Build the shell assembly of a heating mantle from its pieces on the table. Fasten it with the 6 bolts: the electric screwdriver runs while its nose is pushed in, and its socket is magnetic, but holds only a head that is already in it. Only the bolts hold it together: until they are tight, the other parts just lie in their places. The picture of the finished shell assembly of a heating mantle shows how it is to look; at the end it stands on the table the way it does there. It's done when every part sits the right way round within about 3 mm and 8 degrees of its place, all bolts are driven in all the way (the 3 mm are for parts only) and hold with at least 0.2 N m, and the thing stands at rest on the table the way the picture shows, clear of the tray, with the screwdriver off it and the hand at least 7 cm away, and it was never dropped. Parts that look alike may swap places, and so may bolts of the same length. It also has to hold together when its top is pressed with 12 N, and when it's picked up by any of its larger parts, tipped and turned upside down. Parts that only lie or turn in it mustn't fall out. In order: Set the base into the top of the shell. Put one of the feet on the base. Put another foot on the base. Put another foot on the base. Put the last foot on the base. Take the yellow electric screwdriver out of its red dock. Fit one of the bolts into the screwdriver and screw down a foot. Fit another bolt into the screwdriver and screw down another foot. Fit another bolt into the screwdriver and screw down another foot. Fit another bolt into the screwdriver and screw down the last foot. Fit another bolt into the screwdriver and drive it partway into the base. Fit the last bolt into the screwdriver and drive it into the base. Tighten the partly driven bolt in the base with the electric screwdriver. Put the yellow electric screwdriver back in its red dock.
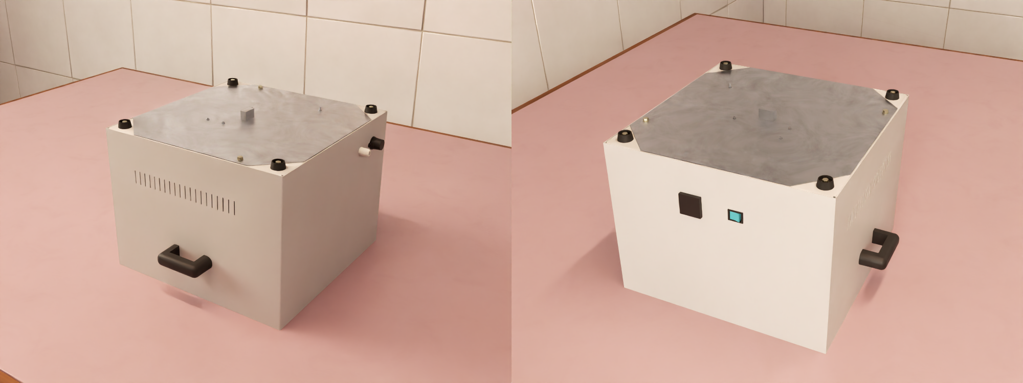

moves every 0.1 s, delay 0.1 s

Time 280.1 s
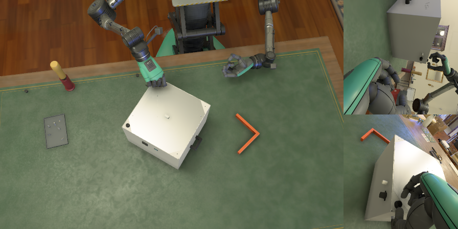C569 R489773395500600499563499423010t517529606i518565607m507543571r491540564l479539557e428764471 L563791428415451520547445569013t517473607i517433608m507457574r490460566l478461560e624804521

R490491492m499500503
R489493491r500500501
R491495493
R495498496
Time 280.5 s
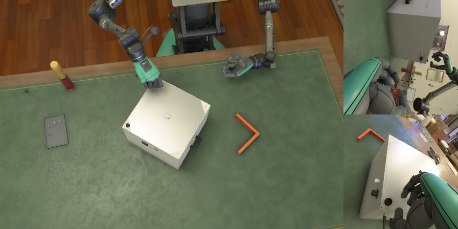C569 R485770392500600499563499423011t518528606i518565607m506543574r491540566l479539559e428763470 L563791428415451520547445569013t517473607i517433608m507457574r490460566l478461560e624804521

hold
hold
hold
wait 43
R497501504
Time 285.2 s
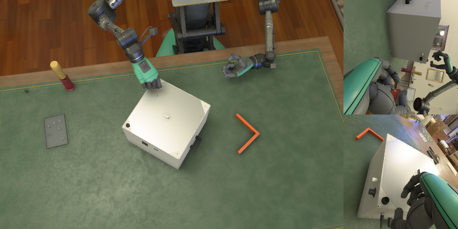C569 R484770391500600499563499423011t518528606i518565607m506543574r491540566l479539559e428763470 L563791428415451520547445569013t517473607i517433608m507457574r490460566l478461560e624804521

R492504509500499500500
R483510520500497500500
R474514530500495500500
R472512533500495500500e475485545
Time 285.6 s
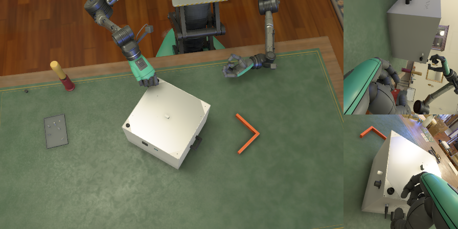C569 R478774399500600499566499425011t518528606i518565607m506543574r491540566l479539559e421760481 L563791428415451520548445568013t517473607i517433608m507457574r490460566l478461560e624804521

R474506531501495500500e489504535
R475506529501495500500e501526527
R473514530501495500500
R472524530501495501500
